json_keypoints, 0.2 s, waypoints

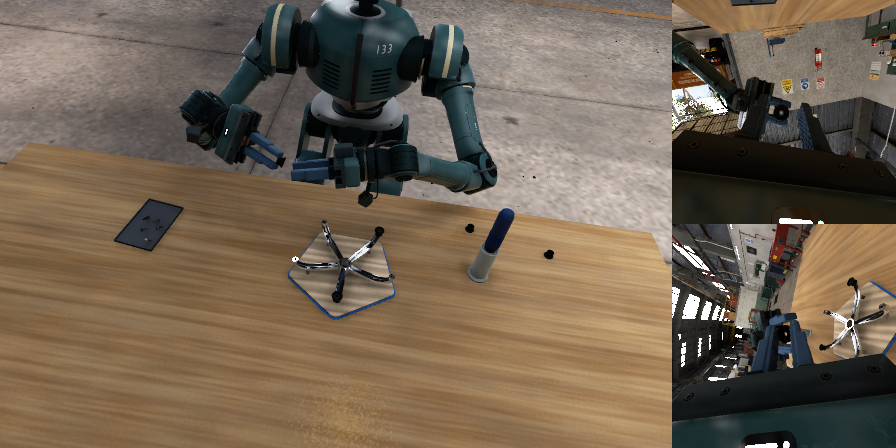R 518 -120 256, 46 88 -12, 39 -32 -87, 16. L 519 -71 234, 18 -97 -14, 93 12 35, 38. Base. Camera 1185 67 808, -68 -5 -73, -15 99 6
{"right": {"points": [462.7, -225.5, 269.6, 511.2, -114.3, 271.3, 525.1, -125.7, 240.1]}, "left": {"points": [497.8, 45.8, 250.3, 546.2, -67.5, 243.8, 492.8, -74.5, 223.4]}, "base": [0.0, 0.0, 0.000]}

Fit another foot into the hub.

{"right": {"points": [462.7, -225.3, 269.8, 514.3, -116.6, 264.7, 522.0, -123.0, 247.2]}, "left": {"points": [497.8, 42.2, 252.1, 544.7, -71.3, 245.1, 494.3, -78.0, 226.1]}, "base": [-0.1, 0.2, 0.000]}
